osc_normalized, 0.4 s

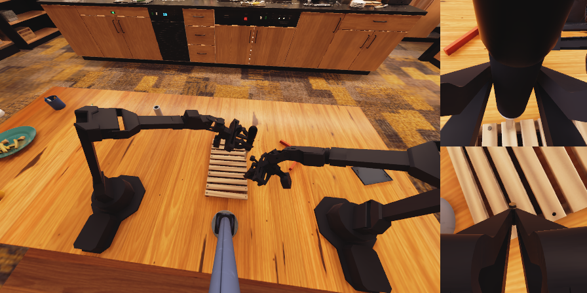R 178 -74 95, -7 53 -85, 90 -33 -27, 2. L 299 -80 164, -9 -90 -43, -99 11 -2, 29. Camera -87 8 659, 58 6 -81, 11 -99 0

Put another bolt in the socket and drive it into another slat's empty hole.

[-0.094, 0.139, -0.183, -0.001, -0.012, 0.104, 1.00, 0.003, 0.000, -0.005, 0.004, 0.004, 0.002, 0.26]
